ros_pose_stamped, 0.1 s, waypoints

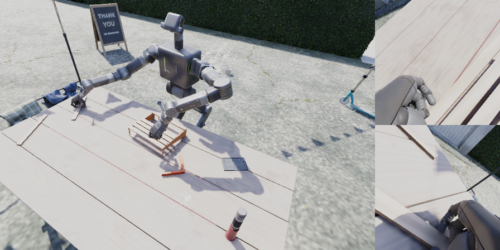R 597 -521 1, -1 0 -100, 72 -70 0, 12, tips 17 28 107, 18 65 108, 6 45 63, -10 43 56, -22 42 51. L 481 261 124, -29 -14 -95, -93 28 25, 22, tips 17 -21 106, 17 -72 108, 6 -44 74, -10 -40 66, -21 -39 60. Base. Camera 1064 917 948, -61 -46 -65, -64 77 5
right_pose: {position: {x: 0.5974, y: -0.5209, z: 0.0010}, orientation: {x: -0.922, y: -0.388, z: 0.005, w: 0.000}}
right_gripper: {position: 0.0123}
right_thumb: {thumb_x: 0.0173, thumb_y: 0.0278, thumb_z: 0.1066}
right_index: {index_x: 0.0179, index_y: 0.0651, index_z: 0.1078}
right_middle: {middle_x: 0.0062, middle_y: 0.0451, middle_z: 0.0627}
right_ring: {ring_x: -0.0104, ring_y: 0.0426, ring_z: 0.0561}
right_little: {little_x: -0.0218, little_y: 0.0416, little_z: 0.0511}
left_pose: {position: {x: 0.4807, y: 0.2608, z: 0.1242}, orientation: {x: 0.599, y: -0.784, z: -0.035, w: 0.160}}
left_gripper: {position: 0.0215}
left_thumb: {thumb_x: 0.0168, thumb_y: -0.0214, thumb_z: 0.1063}
left_index: {index_x: 0.0165, index_y: -0.0723, index_z: 0.1081}
left_middle: {middle_x: 0.0062, middle_y: -0.0436, middle_z: 0.0740}
left_ring: {ring_x: -0.0098, ring_y: -0.0401, ring_z: 0.0663}
left_little: {little_x: -0.0209, little_y: -0.0386, little_z: 0.0599}
base: {forward: 0.0000, left: 0.0000, turn_left: 0.000}

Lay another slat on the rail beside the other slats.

right_pose: {position: {x: 0.5924, y: -0.4991, z: 0.0610}, orientation: {x: -0.921, y: -0.390, z: 0.002, w: -0.002}}
right_gripper: {position: 0.0000}
right_thumb: {thumb_x: 0.0174, thumb_y: 0.0337, thumb_z: 0.1043}
right_index: {index_x: 0.0189, index_y: 0.0586, index_z: 0.1050}
right_middle: {middle_x: 0.0062, middle_y: 0.0452, middle_z: 0.0627}
right_ring: {ring_x: -0.0107, ring_y: 0.0425, ring_z: 0.0560}
right_little: {little_x: -0.0214, little_y: 0.0415, little_z: 0.0511}
left_pose: {position: {x: 0.4799, y: 0.2613, z: 0.1246}, orientation: {x: 0.601, y: -0.783, z: -0.034, w: 0.157}}
left_gripper: {position: 0.0214}
left_thumb: {thumb_x: 0.0168, thumb_y: -0.0219, thumb_z: 0.1063}
left_index: {index_x: 0.0164, index_y: -0.0718, index_z: 0.1080}
left_middle: {middle_x: 0.0062, middle_y: -0.0436, middle_z: 0.0741}
left_ring: {ring_x: -0.0098, ring_y: -0.0402, ring_z: 0.0664}
left_little: {little_x: -0.0207, little_y: -0.0386, little_z: 0.0598}
base: {forward: -0.0002, left: 0.0002, turn_left: 0.000}
